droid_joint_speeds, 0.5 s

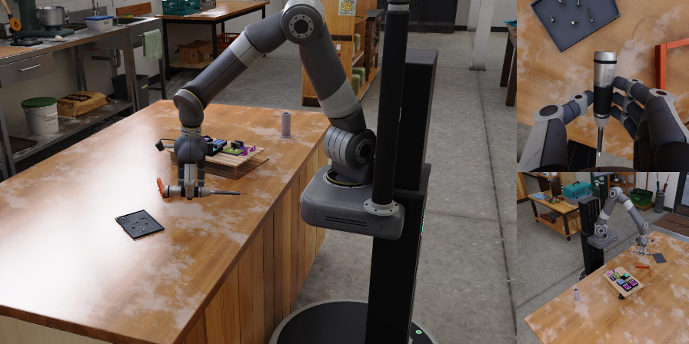R joints -54 19 -43 118 7 52 49, 514 131 83, 7 4 -100, 42 -91 0, 28, tips 0 -26 175, 30 25 178, 0 25 178, -30 25 178. Torso joints 608. Base. Camera -207 1396 751, 34 -86 -39, -93 -36 -2

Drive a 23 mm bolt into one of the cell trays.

[0.29, -0.48, -0.08, 0.10, 0.17, -0.25, -0.57, 0.92, 0.000, 0.000, 0.000, 0.000, 0.000, 0.000, 0.000, 0.000, 0.000, 0.000, 0.000, 0.000, 0.000, 0.000, 0.000, 0.000]
